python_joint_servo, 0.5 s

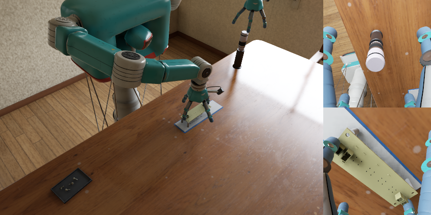R joints 92 15 -91 78 -87 70 -5, 433 42 51, 0 5 -100, -8 -100 -5, 123, tips 0 -68 123, 85 0 118, 0 68 124, -75 0 122. L joints 58 113 -54 110 -70 86 44, 339 523 245, 0 0 -100, 87 49 0, 126, tips 0 72 123, 73 0 123, 0 -73 123, -73 0 123. Torso joints 392. Base. Camera 917 -643 816, -52 52 -67, 70 71 1
right.servo_j([1.603, 0.261, -1.583, 1.368, -1.526, 1.215, -0.086])
right.gripper.move(0.123)
right.move_thumb(0.000, -0.068, 0.123)
right.move_index(0.085, 0.000, 0.118)
right.move_middle(0.000, 0.068, 0.124)
right.move_ring(-0.075, 0.000, 0.122)
left.servo_j([1.016, 1.970, -0.940, 1.913, -1.215, 1.509, 0.774])
left.gripper.move(0.126)
left.move_thumb(0.000, 0.072, 0.123)
left.move_index(0.073, 0.000, 0.123)
left.move_middle(0.000, -0.073, 0.123)
left.move_ring(-0.073, 0.000, 0.123)
torso.move(0.392)
base.move(0.000, 0.000, 0.000)

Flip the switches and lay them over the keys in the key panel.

right.servo_j([1.599, 0.258, -1.583, 1.350, -1.524, 1.215, -0.101])
right.gripper.move(0.108)
right.move_thumb(0.000, -0.039, 0.126)
right.move_middle(0.000, 0.028, 0.126)
